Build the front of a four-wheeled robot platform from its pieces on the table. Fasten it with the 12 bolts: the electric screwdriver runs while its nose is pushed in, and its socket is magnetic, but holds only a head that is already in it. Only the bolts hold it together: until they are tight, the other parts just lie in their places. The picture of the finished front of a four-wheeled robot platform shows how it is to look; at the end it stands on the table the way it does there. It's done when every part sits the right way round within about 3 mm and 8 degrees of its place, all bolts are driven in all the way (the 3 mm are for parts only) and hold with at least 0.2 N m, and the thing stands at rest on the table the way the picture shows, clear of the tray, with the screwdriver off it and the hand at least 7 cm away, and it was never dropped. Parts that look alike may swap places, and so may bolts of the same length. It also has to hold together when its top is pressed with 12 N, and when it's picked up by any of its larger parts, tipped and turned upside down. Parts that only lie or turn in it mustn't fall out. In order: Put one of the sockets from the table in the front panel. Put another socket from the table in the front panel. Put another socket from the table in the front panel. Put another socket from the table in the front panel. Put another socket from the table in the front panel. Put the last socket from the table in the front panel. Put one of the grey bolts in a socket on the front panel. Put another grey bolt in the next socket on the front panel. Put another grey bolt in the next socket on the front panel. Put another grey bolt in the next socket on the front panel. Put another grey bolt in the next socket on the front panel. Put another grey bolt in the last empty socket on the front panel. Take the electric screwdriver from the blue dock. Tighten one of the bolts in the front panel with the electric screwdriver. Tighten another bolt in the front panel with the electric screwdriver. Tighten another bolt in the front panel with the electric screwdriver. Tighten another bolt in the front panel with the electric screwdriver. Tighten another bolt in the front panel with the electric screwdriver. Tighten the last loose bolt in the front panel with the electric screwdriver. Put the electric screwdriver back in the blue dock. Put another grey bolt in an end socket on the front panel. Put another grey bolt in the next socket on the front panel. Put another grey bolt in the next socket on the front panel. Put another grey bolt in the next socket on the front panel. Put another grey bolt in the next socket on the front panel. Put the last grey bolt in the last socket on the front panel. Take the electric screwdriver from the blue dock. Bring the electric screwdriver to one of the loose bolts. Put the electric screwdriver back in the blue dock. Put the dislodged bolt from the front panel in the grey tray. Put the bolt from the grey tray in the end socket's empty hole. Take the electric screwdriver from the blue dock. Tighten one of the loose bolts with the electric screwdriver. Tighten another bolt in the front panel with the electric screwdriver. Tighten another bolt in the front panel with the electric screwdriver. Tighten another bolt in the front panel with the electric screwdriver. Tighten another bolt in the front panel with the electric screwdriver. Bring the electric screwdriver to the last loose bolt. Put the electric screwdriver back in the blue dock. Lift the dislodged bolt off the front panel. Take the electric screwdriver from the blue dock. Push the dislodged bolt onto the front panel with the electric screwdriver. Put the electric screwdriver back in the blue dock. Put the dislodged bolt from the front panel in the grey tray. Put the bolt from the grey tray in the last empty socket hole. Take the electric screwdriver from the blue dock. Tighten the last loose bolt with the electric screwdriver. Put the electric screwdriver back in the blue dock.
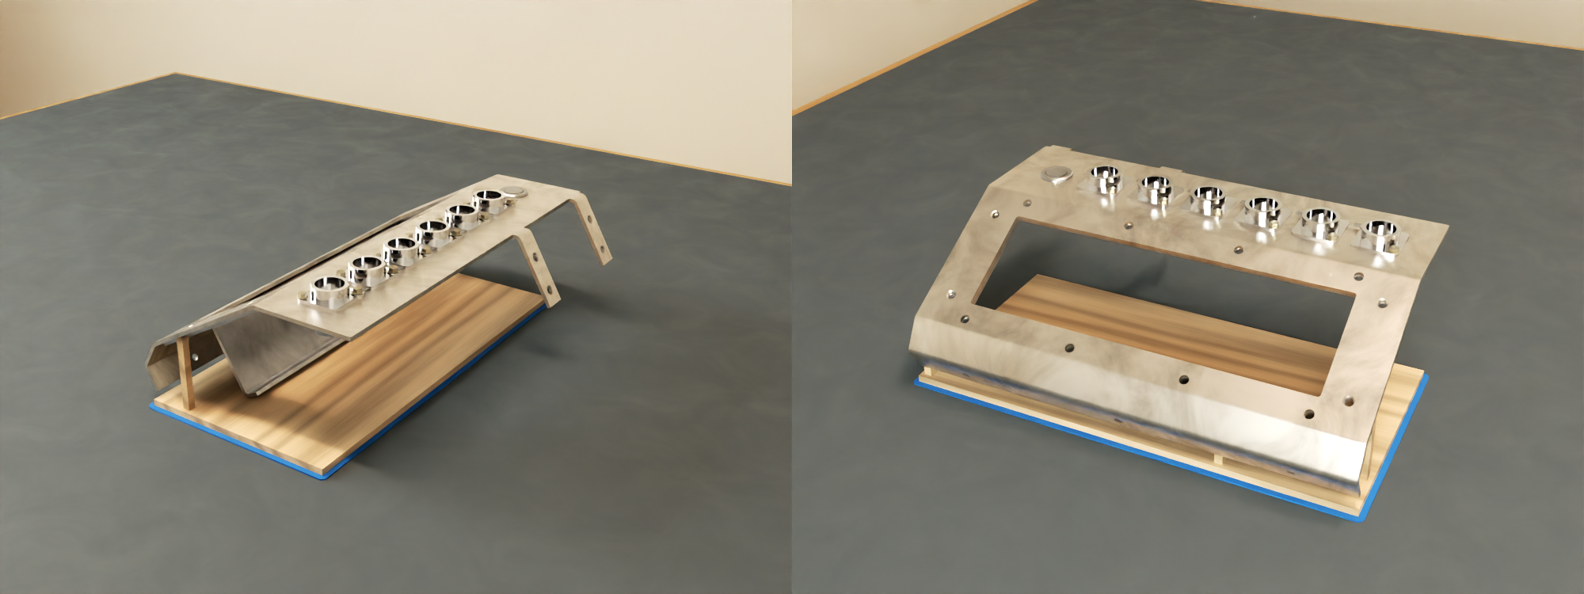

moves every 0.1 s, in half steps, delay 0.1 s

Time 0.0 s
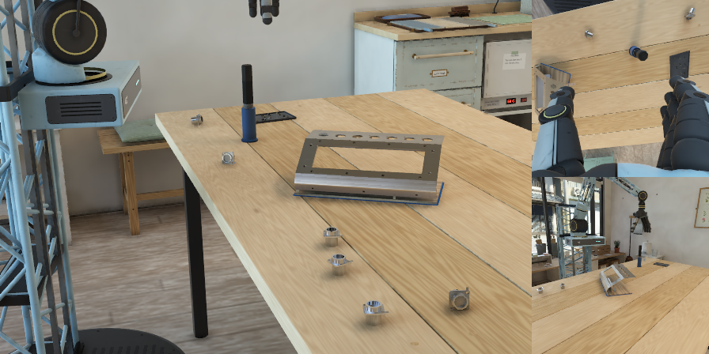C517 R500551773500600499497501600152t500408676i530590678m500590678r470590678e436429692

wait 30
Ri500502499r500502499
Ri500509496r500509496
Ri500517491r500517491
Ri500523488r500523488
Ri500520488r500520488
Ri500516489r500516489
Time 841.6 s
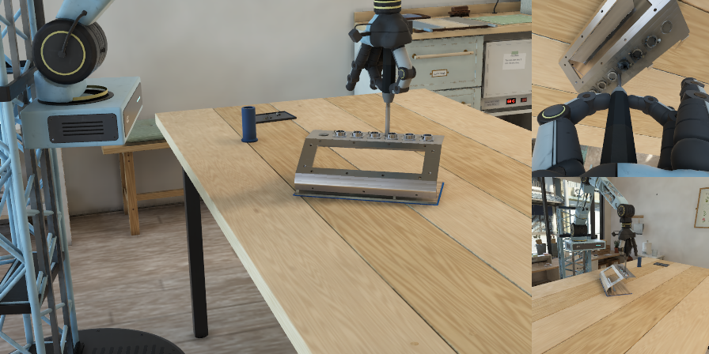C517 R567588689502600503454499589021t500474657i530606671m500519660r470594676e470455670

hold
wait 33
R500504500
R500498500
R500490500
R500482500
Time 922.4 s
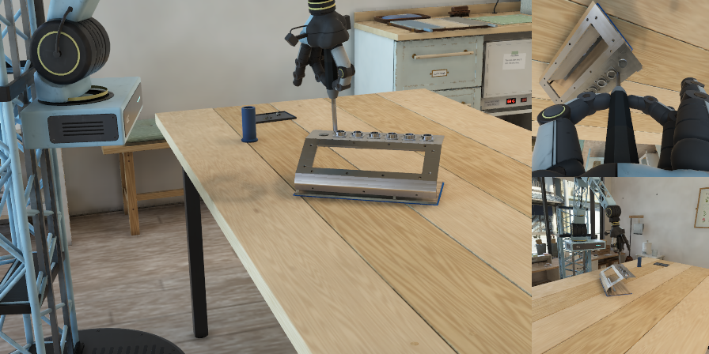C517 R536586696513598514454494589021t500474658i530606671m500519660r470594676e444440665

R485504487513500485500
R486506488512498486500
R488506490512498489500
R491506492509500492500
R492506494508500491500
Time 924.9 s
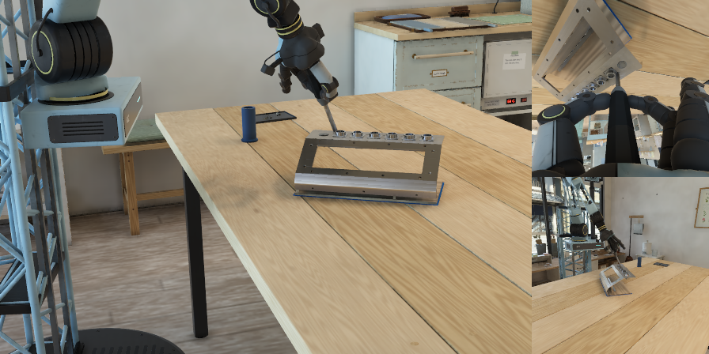C517 R529589691536587534451486586021t500474657i530606671m500519660r470594676e434440638

R512494510491500511500
R512494510491500511500e511496549
R514494512490500512500e516500540
R515494513486500514500e520502535
R518494513484500516500
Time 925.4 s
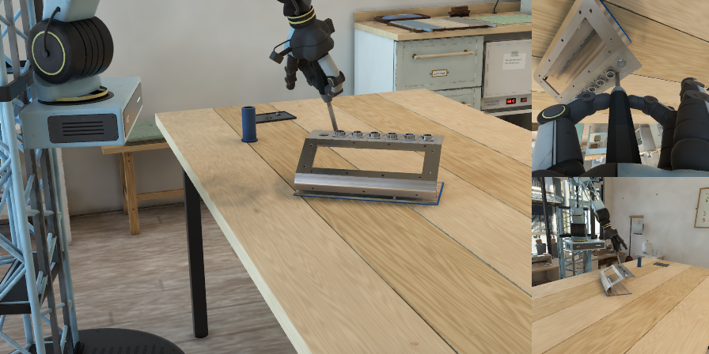C517 R532587693527593527452489587021t500474658i530606671m500519660r470594676e437438652

R520494514486500517500
R520496514486500517500
R518496513486500514500
R515496513487500513500
R512498510490502512500
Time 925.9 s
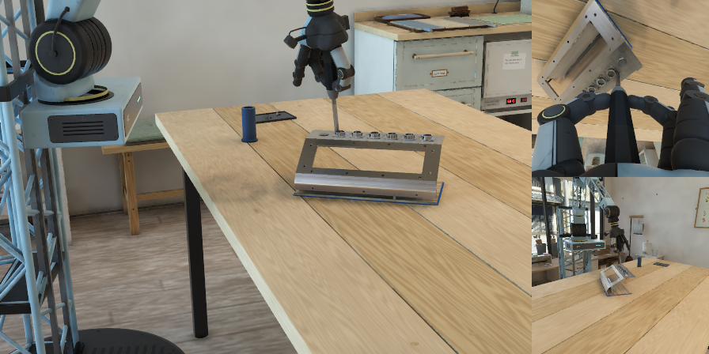C517 R536586696513598514453493588021t500474658i530606671m500519660r470594676e444440660

R511498509491502511500
R509498508491500508500
R505500504
R500502500499500502500
hold
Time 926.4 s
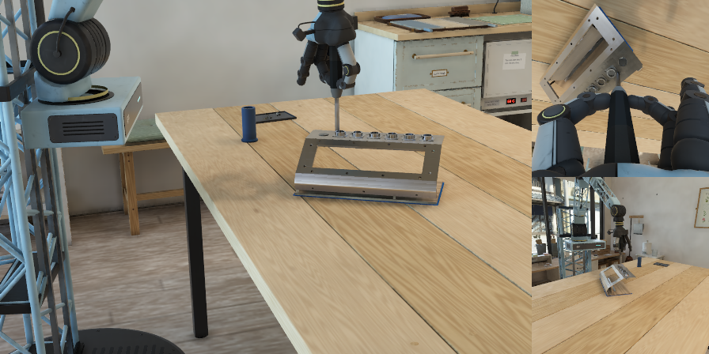C517 R538586698506600508454496589021t500474658i530606671m500519660r470594676e450442664

hold
hold
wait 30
R502500501
R503500500499500504500
R505502494505500507500
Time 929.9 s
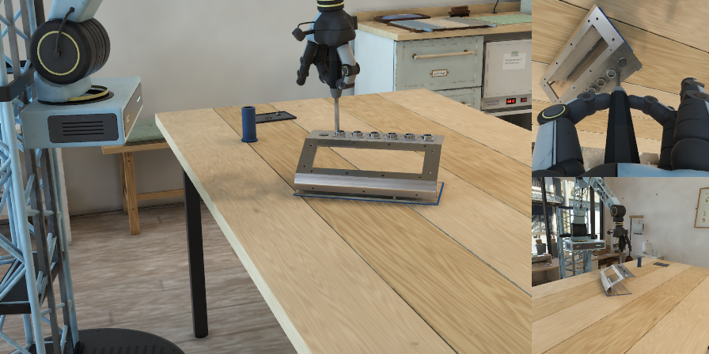C517 R538586698506600508454496589021t500474658i530606671m500519660r470594676e450442664

R509502489512500510500
R515502489511500515500
R518502497503500518500
R515502507494500516500
R507502514488498508500
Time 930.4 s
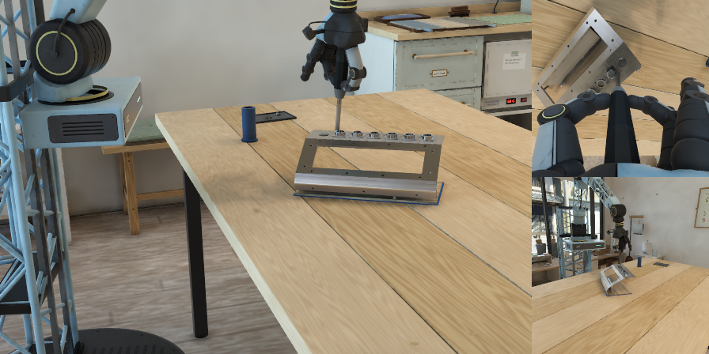C517 R541586696495599513455486588021t500474658i530606671m500519660r470594676e457446660

R502502517483498502500
R496502517481500495500m500479488
R492502516484500492500
R488500514486498488500
R485500508490498484500
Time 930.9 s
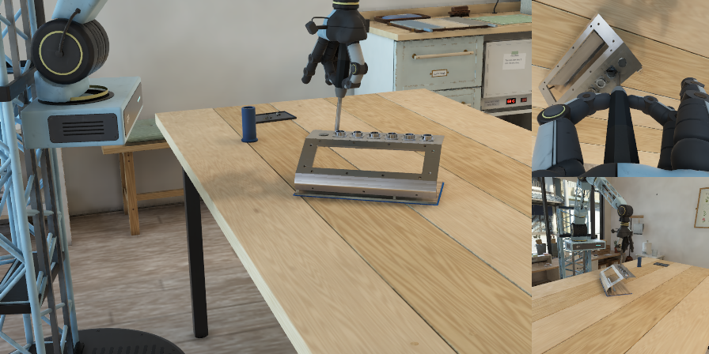C517 R541586700495600499455498589021t500474658i530606671m500519660r470594676e458447667

R482500506494500482500
R480500499500500482500
R483500496504498483500
R484500492507498485500
R486500488512498486500
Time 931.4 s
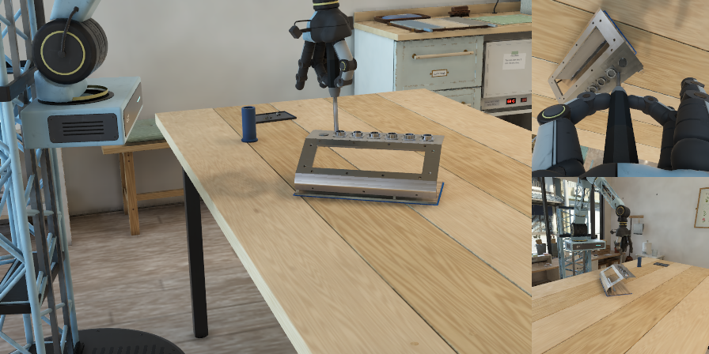C517 R537586701510599496454508589021t500474658i530606671m500519660r470594676e448442671

R490500484515498492500
R495500481517500496500
R501500480518500500500
R504500483517498504500
R510500482516498508500
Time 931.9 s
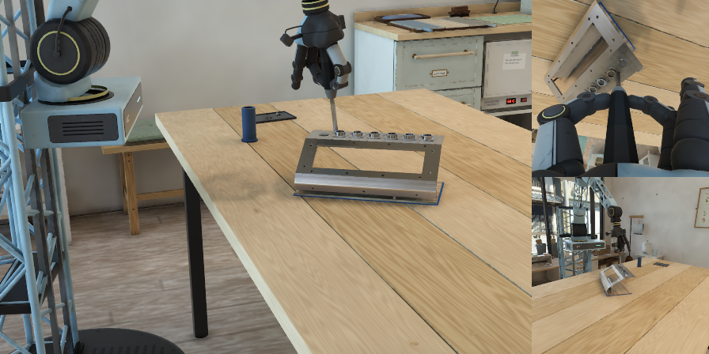C517 R535586697517598509454499589021t500474658i530606671m500519660r470594676e443439664

R514500486514500512500
R518500491511500515500
R518500497507498516500
R517500501502498517500
R515500504496500517500
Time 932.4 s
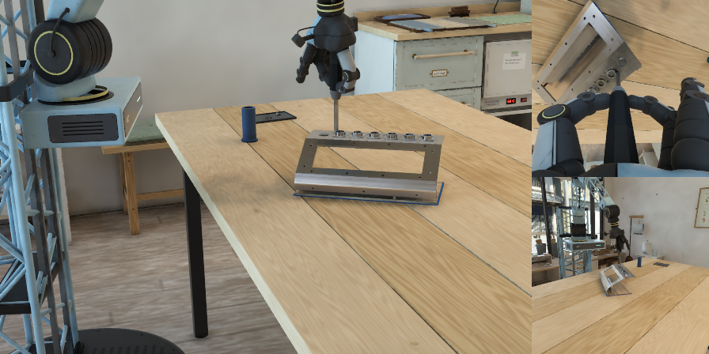C517 R538586694505598520454485587021t500474658i530606671m500519660r470594676e450443655

R515500510492500516500
R513500513488498514500
R503498515485498503500
R492498516485500493500
R483498511490500484500
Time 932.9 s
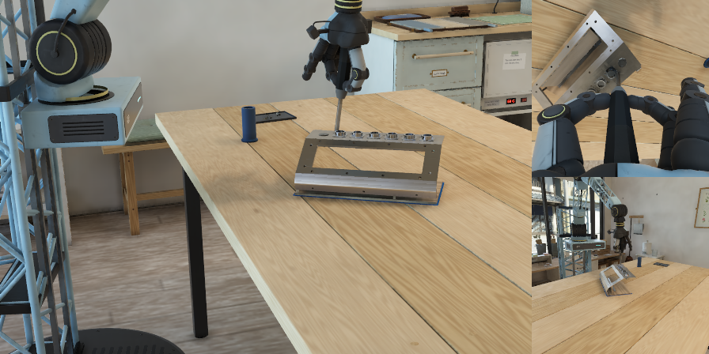C517 R541586697494599512455487588021t500474658i530606671m500519660r470594676e458447659

R480498502496500483500
R486498498499500489500
hold
R500500500
hold
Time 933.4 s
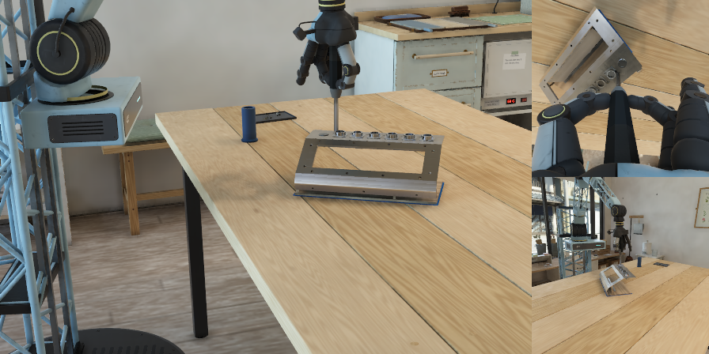C517 R538586698504600507454496589021t500474658i530606671m500519660r470594676e451443663

hold
hold
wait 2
Rm500480489
hold
hold
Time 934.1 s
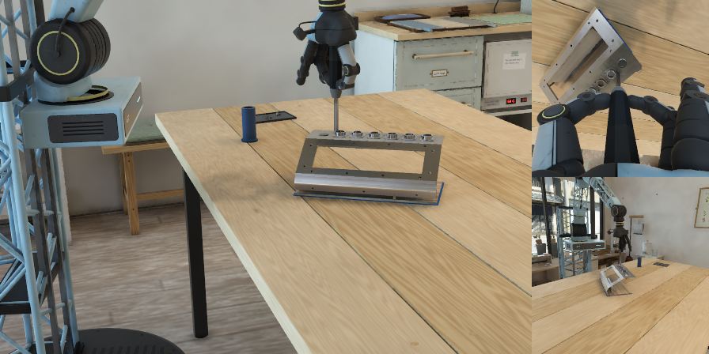C517 R538586698504600507454496589021t500474658i530606671m500519660r470594676e451443663

hold
hold
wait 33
R502500501
hold
hold
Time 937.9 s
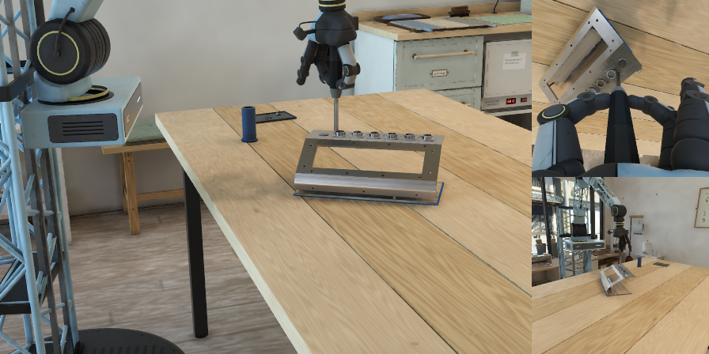C517 R538586698504600507454496589021t500474658i530606671m500519660r470594676e451443663

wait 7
R500502500
R500504500
R500506500
R500508500
hold
R500506500
hold
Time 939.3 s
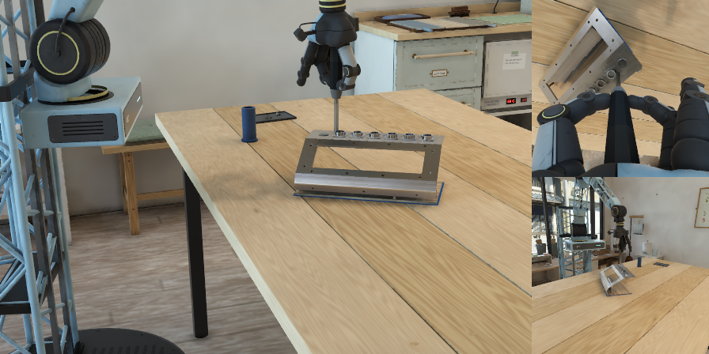C517 R538587698504600507454496589021t500474657i530606671m500519660r470594676e451443663

hold
hold
hold
R500506500
hold
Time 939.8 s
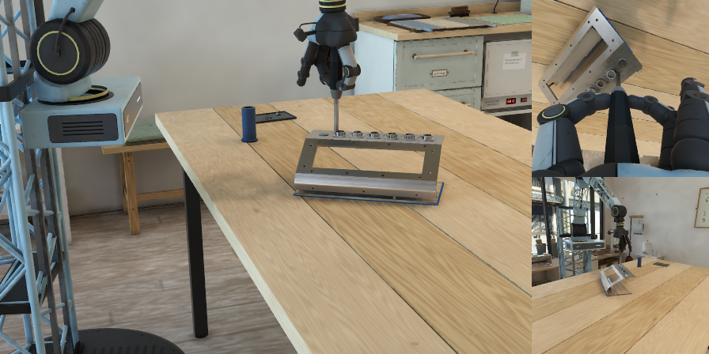C517 R538587698504600507454496589021t500474657i530606671m500519659r470594676e452443663

hold
hold
hold
hold
R500506500
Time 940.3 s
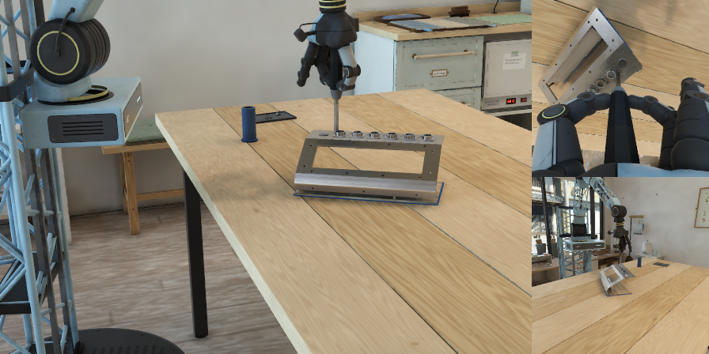C517 R538587698504600507454496589021t500474657i530606671m500519659r470594676e452443663

hold
R500506500
R500506500
hold
R500506500
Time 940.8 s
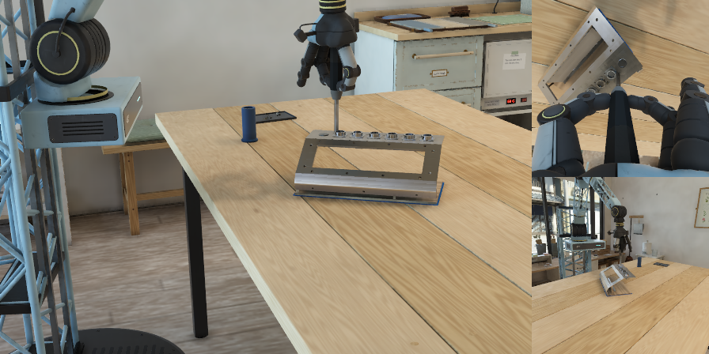C517 R538587698504600507454496589021t500474657i530606671m500519659r470594676e452444663

hold
hold
hold
hold
hold
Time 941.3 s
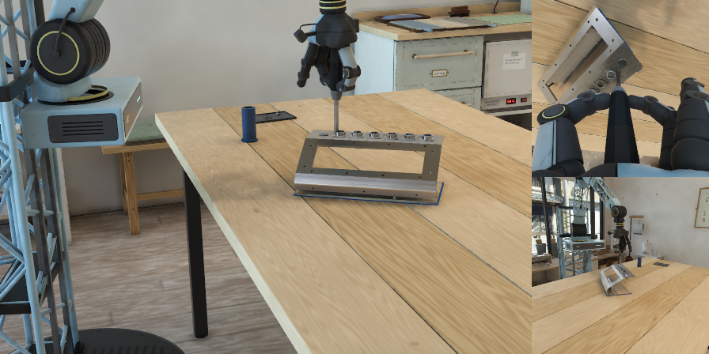C517 R538587698504600507454496589021t500474657i530606671m500519659r470594676e452444663

R500506500
hold
R500506500
hold
R500506500
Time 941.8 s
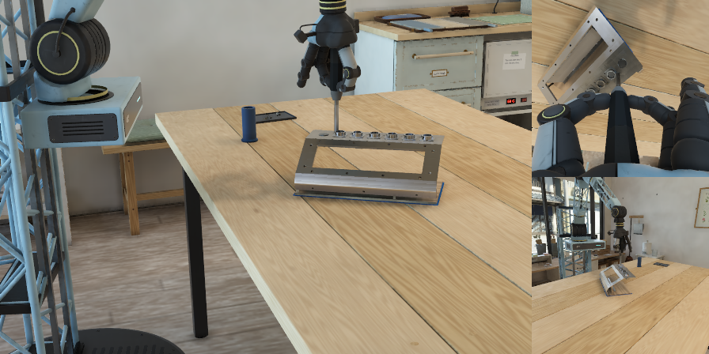C517 R539588698504600507454496589021t500474657i530606671m500519659r470594676e452444663

hold
hold
hold
R500506500
hold
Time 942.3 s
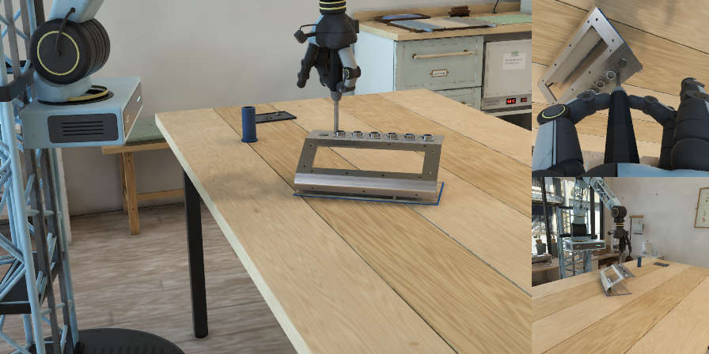C517 R538588698504600507454496589021t500474657i530606671m500519660r470594676e452444663

hold
R500506500
hold
hold
hold
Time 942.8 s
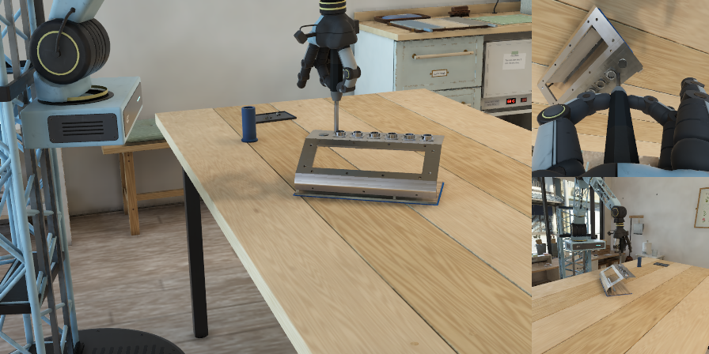C517 R539588698504600507454496589021t500474657i530606671m500519659r470594676e452444663

hold
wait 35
R496496502
R492476509
R482458524500498500500
R470444545501494498500
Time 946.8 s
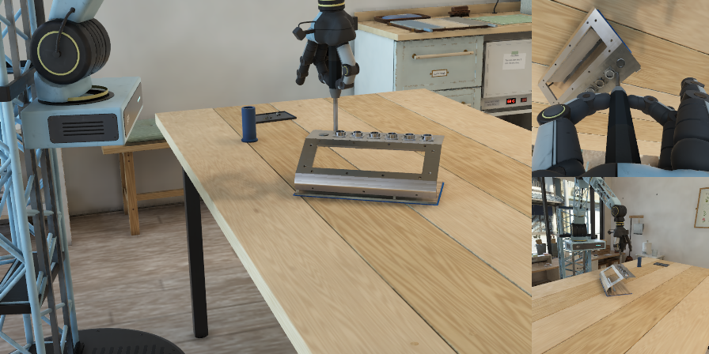C517 R537585699504600507454496589021t500474658i530606671m500519660r470594676e451443663

R459444565501490498500
R454456576500488500500
R453466584499484502500
R453472584500480503500
R453476584502478501500
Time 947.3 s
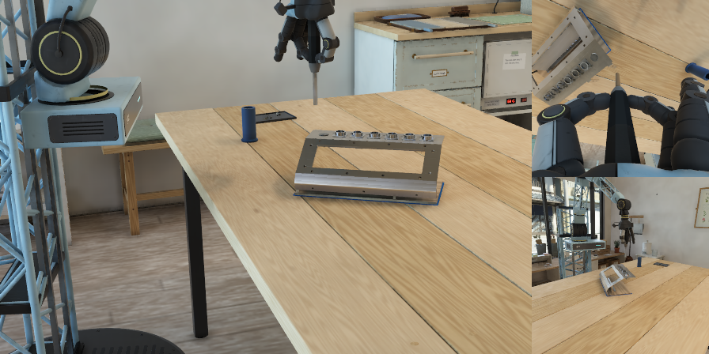C517 R526573718504600507444496583021t500474658i530606671m500519660r470594676e439438669

R453482584502478501500
R451488584500478500500
R451492587500476500500
R451494587502476501500
R451496587502476501500
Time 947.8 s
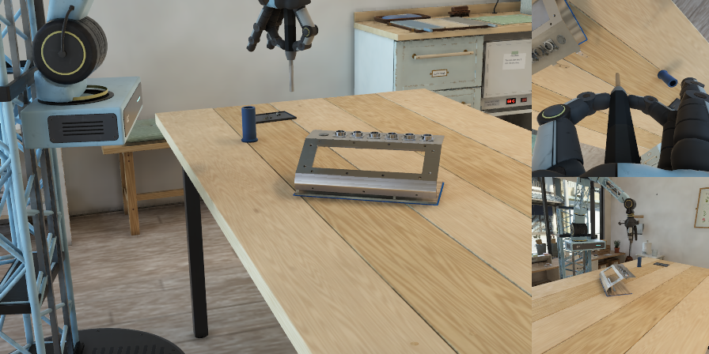C517 R513570741502600508428496569021t500474658i530606671m500519660r470594676e436437674

R452502585502478501500
R452508585502478501500
R453516584501480498500
R452524582501482498500
R452530582502486501500
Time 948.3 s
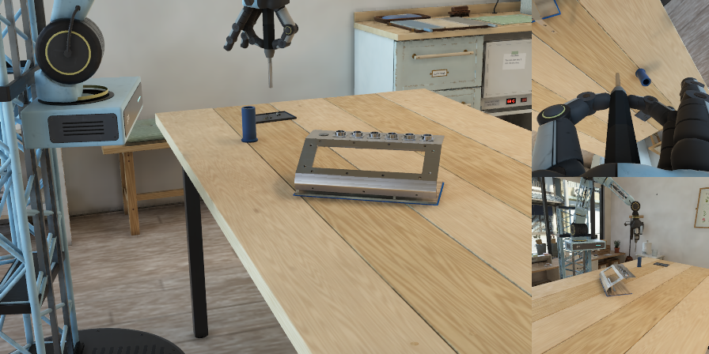C517 R500572764501600508415496553021t500474658i530606671m500519660r470594676e439439681

R453534581502490501500
R454536576
R454536574501496498500
R464532559
R478526539
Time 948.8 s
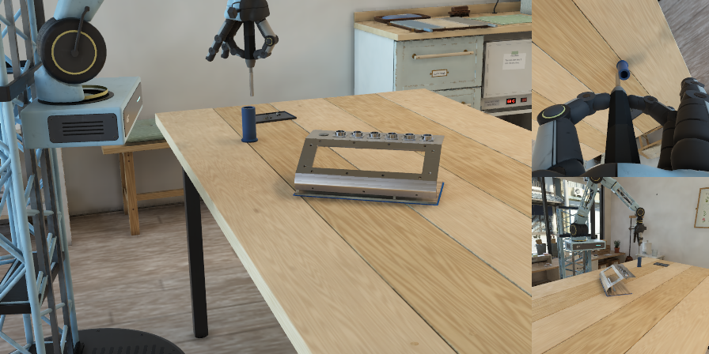C517 R487582785500600508412496547021t500474658i530606671m500519660r470594676e447444693

R489514519
hold
hold
hold
R500498500
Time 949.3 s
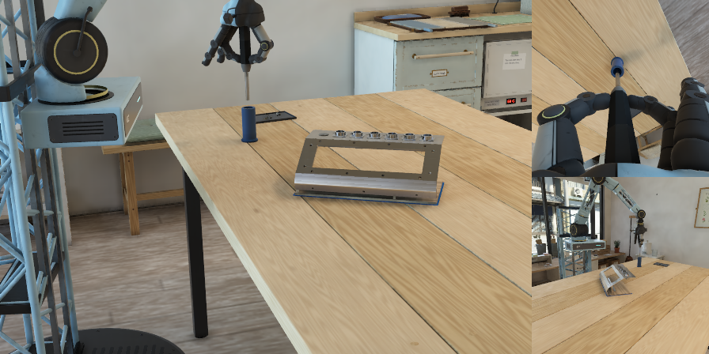C517 R485585789500600509412496547021t500474658i530606671m500519660r470594676e449446698

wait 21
R500500497
R501506498502500501500
R503514497
R501522498
R500530500
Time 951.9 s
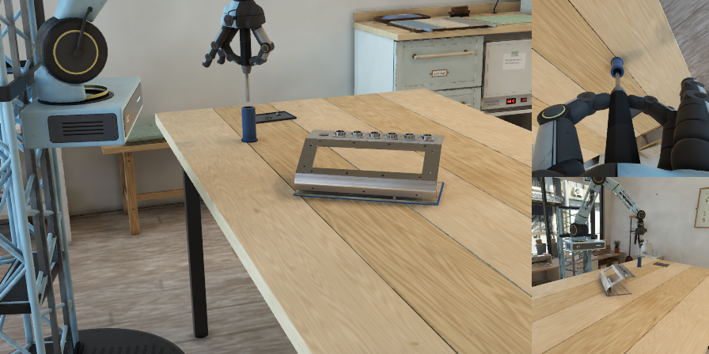C517 R485587789499600509412495547021t500474658i530606671m500519660r470594676e451447698

R500540500
R500548500
R500550500
R499548502
R500544500
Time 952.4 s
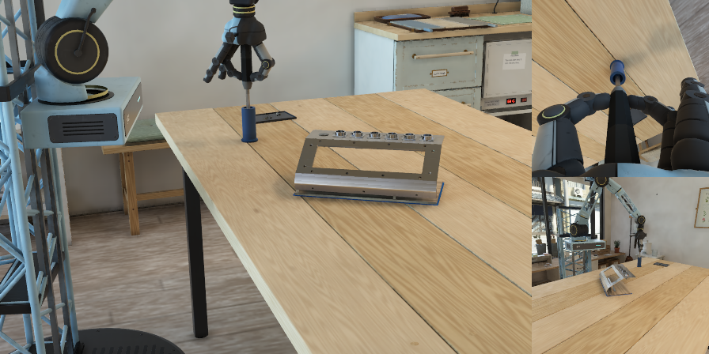C517 R485599789499600509412495547021t500474658i530606671m500519660r470594676e456451703

R500538500e510516522
R498530499
R498520499
hold
hold
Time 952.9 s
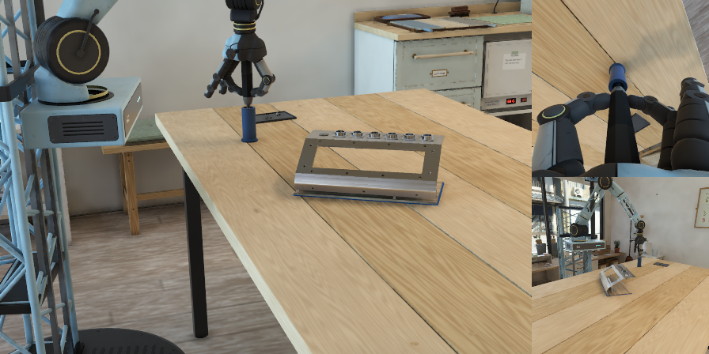C517 R485609789499600509412495547021t500474658i530606671m500519660r470594676e460455707

hold
hold
hold
R500498500
hold
hold
hold
hold
hold
hold
hold
hold
Rm500479488
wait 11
R500500497
R500504497
R501506498
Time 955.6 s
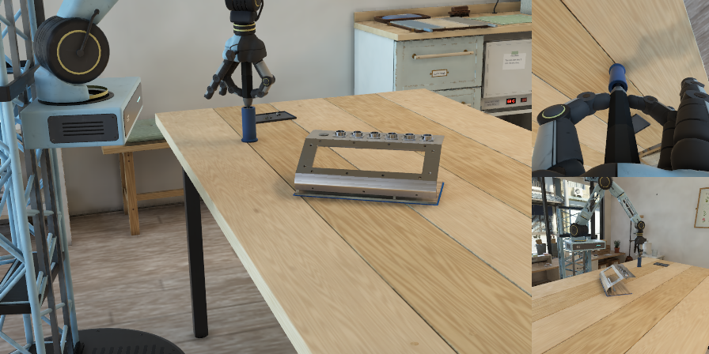C517 R485609789499600509412495547021t500474658i530606671m500519660r470594676e460455708

R500508500
R500508500
R500510500
R500508500
R498506499
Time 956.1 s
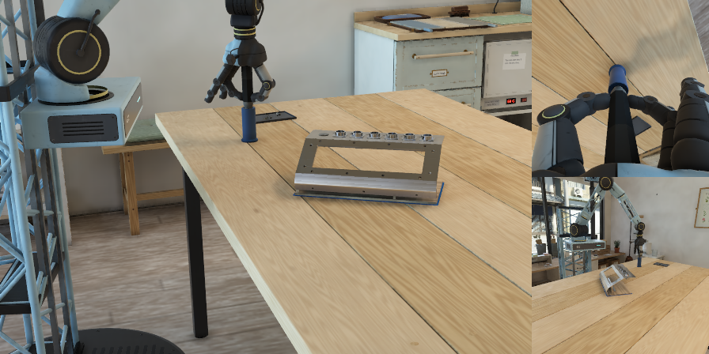C517 R485612789499600509412495547021t500474658i530606671m500519660r470594676e461457709

R500504497
R500504497
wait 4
R498500499
hold
hold
